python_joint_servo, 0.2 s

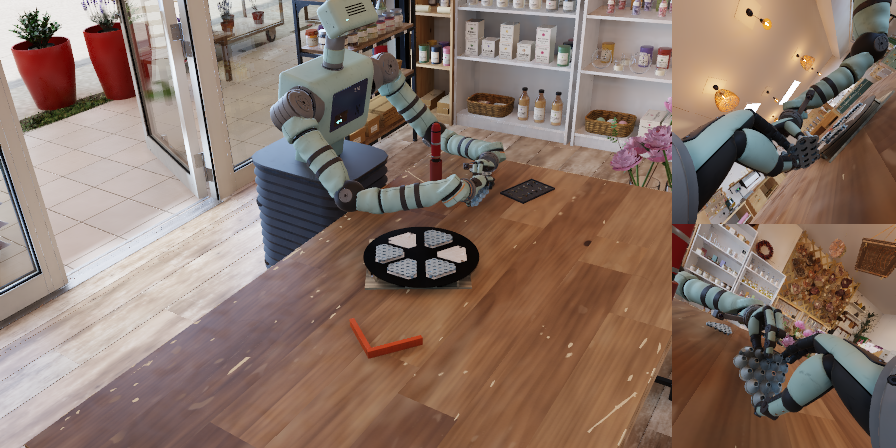R joints 54 17 -18 67 113 -80 -24, 574 9 76, -16 56 -81, 35 80 49, 69, tips 13 -1 104, 18 80 105, 4 81 105. L joints 37 25 -18 83 133 -60 -66, 550 39 85, 23 -78 -58, -12 56 -82, 2, tips 13 -28 104, 13 -50 105, 5 -36 62. Torso joints 184. Base. Camera 1378 -1670 1007, -55 68 -48, 80 60 -7
right.servo_j([0.940, 0.303, -0.306, 1.176, 1.971, -1.396, -0.419])
right.gripper.move(0.069)
right.move_thumb(0.013, -0.001, 0.104)
right.move_index(0.018, 0.080, 0.105)
right.move_middle(0.004, 0.081, 0.105)
left.servo_j([0.640, 0.434, -0.307, 1.441, 2.313, -1.055, -1.155])
left.gripper.move(0.002)
left.move_thumb(0.013, -0.028, 0.104)
left.move_index(0.013, -0.050, 0.105)
left.move_middle(0.005, -0.036, 0.062)
torso.move(0.184)
base.move(0.000, 0.000, 0.000)

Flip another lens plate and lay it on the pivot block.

right.gripper.move(0.053)
right.move_thumb(0.014, 0.003, 0.105)
right.move_index(0.017, 0.076, 0.105)
right.move_middle(0.004, 0.080, 0.105)
left.gripper.move(0.000)
left.move_thumb(0.013, -0.032, 0.104)
left.move_index(0.014, -0.045, 0.105)
left.move_middle(0.005, -0.037, 0.062)
